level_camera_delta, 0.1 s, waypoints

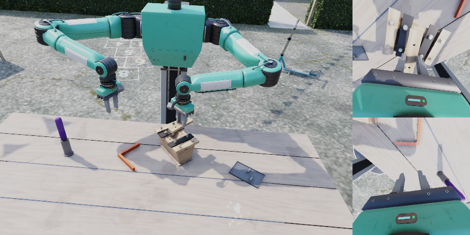R -278 649 951, 0 100 0, -56 0 -83, 37. L 53 708 930, 1 100 1, -68 0 73, 29. Base. Camera 1659, 2 59 81, 100 -4 0

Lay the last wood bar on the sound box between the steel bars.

R501500501 L481518491499512501491 B500500500
